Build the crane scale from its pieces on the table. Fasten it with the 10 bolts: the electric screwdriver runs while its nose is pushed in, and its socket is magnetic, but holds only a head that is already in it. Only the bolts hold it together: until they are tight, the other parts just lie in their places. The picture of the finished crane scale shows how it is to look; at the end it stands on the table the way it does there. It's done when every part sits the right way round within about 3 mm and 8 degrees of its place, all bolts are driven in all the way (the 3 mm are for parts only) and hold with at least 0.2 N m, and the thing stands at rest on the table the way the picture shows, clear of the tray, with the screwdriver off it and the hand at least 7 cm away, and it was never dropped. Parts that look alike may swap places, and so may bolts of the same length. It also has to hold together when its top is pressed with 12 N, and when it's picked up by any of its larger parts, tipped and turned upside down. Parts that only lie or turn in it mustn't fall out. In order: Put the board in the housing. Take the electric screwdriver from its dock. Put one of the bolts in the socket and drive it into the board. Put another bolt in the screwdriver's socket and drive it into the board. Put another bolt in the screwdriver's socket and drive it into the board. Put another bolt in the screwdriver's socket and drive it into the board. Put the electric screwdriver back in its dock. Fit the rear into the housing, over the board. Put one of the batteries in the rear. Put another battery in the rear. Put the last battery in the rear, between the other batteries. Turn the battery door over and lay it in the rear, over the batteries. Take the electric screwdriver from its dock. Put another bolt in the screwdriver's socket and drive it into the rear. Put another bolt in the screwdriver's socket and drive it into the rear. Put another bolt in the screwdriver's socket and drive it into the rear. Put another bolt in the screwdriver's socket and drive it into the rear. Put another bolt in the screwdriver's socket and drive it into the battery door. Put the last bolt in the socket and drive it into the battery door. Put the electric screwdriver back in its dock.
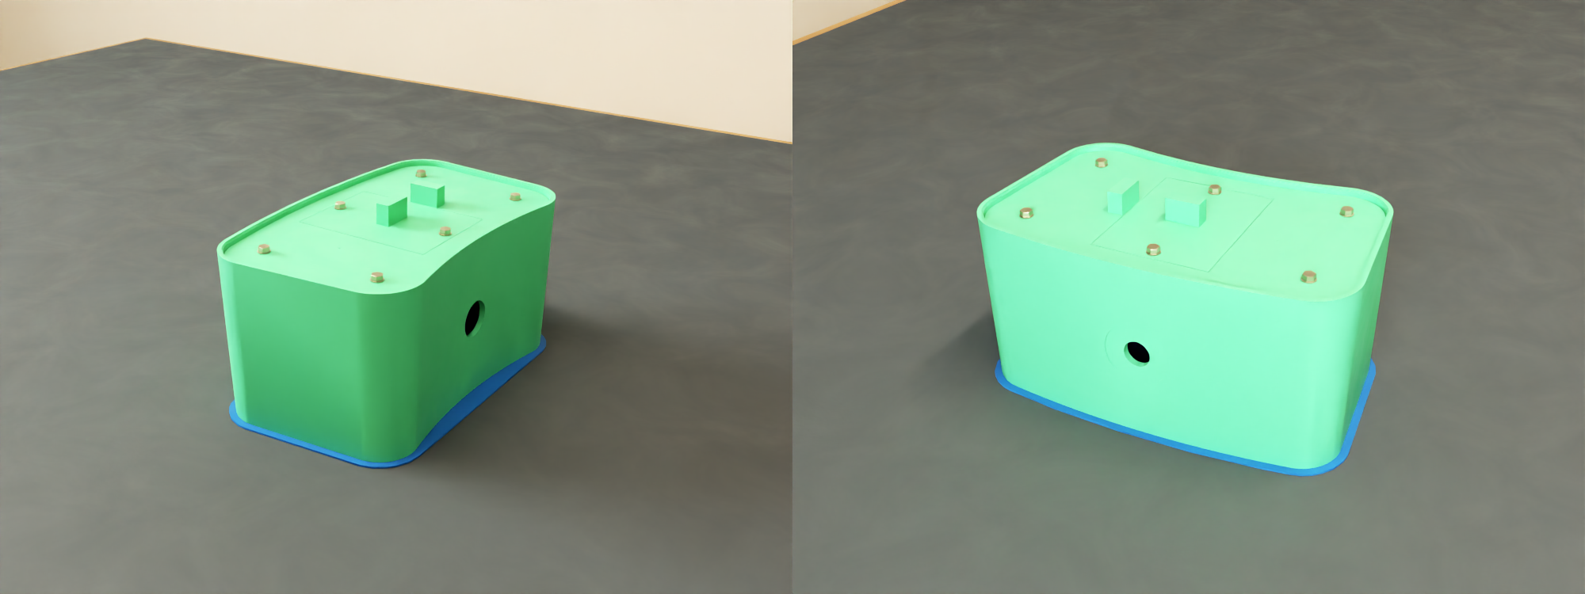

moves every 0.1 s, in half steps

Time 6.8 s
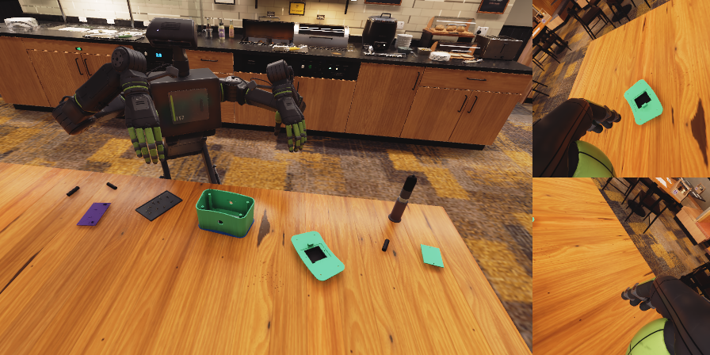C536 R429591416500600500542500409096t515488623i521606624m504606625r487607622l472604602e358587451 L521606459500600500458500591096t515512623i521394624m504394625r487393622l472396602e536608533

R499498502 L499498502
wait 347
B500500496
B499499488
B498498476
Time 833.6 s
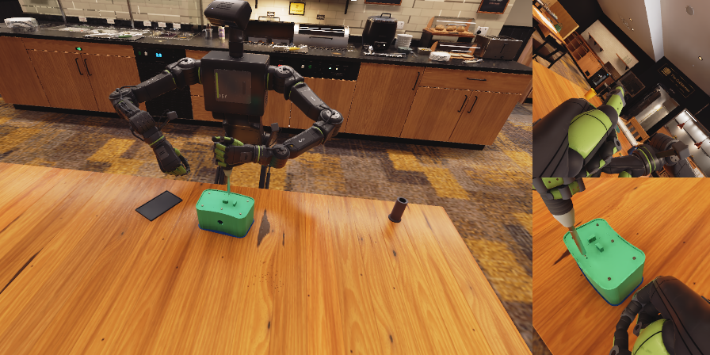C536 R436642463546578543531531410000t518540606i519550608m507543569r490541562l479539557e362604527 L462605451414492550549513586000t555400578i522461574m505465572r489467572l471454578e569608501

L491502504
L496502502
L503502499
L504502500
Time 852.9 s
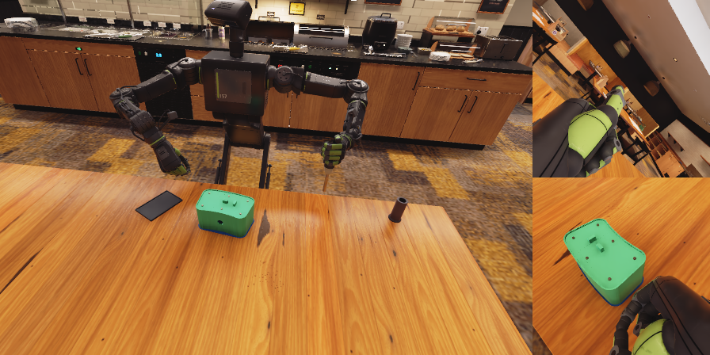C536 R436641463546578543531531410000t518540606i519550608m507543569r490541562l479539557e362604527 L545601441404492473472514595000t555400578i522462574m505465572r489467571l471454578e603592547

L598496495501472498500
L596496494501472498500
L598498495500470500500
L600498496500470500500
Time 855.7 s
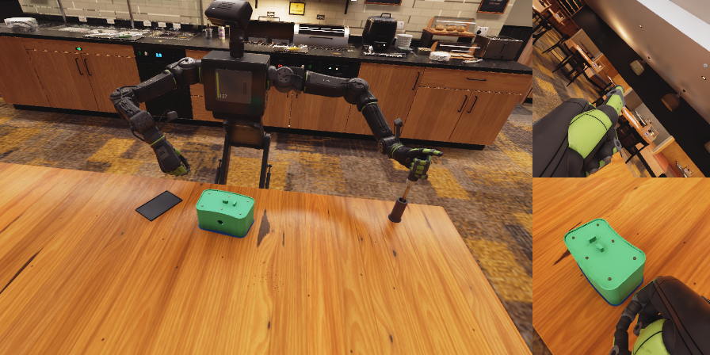C536 R436642463546578543531531410000t518540606i519550608m507543569r490541562l479539557e362604527 L626611431453493412412513546000t555400578i522462574m505465572r489467571l471454578e604591548

L498506503
L496506502
L496506502
L496506502
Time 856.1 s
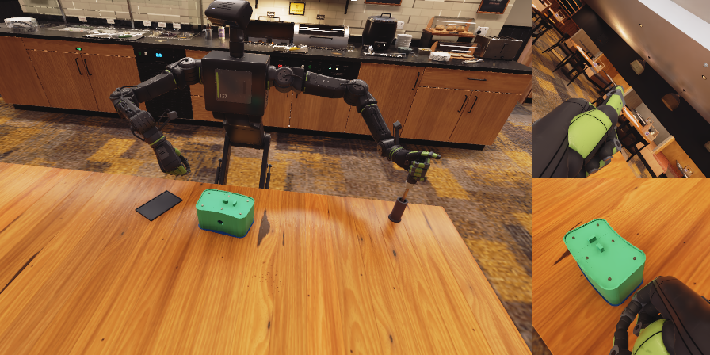C536 R436641463546578543531531410000t518540606i519550608m507543569r490541562l479539557e362604527 L626614431453493412412513546000t555400578i522462574m505465572r489467571l471454578e604593548

L498506503
L499506502
L499506502
L498506503
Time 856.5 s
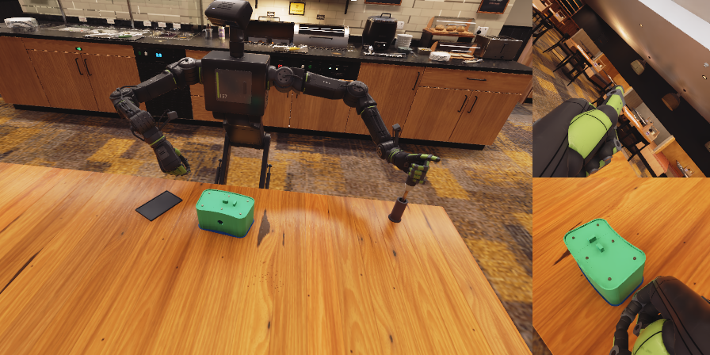C536 R436641463546578543531531410000t518540606i519550608m507543569r490541562l479539557e362604527 L626617431453493412412513546000t555400578i522462574m505465572r489467571l471454578e603594547

L498506503
L498506503
L499506502
L499506502
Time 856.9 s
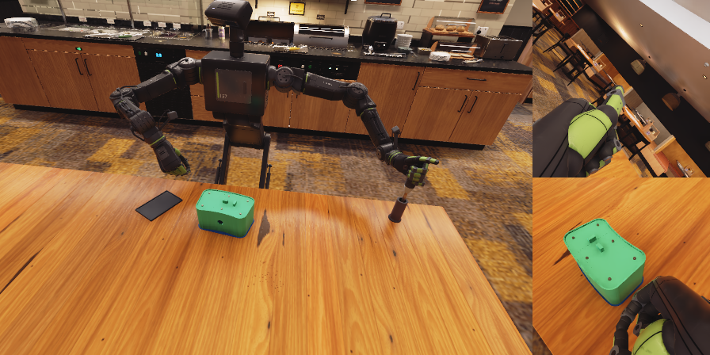C536 R436641463546578543531531410000t518540606i519550608m507543569r490541562l479539557e362604527 L627619430453493412412513546000t555400578i522462574m505465572r489467571l471454578e603595546

L496506502
L496508502
L498508503
L498506503
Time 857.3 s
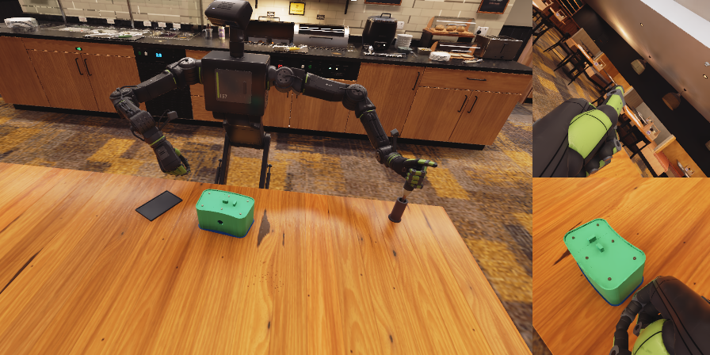C536 R436642463546578543531531410000t518540606i519550608m507543569r490541562l479539557e362604527 L626622431453493412412513546000t555400578i522462574m505465572r489467571l471454578e603597545

L498504503
L498506503
L496506502
L496506502
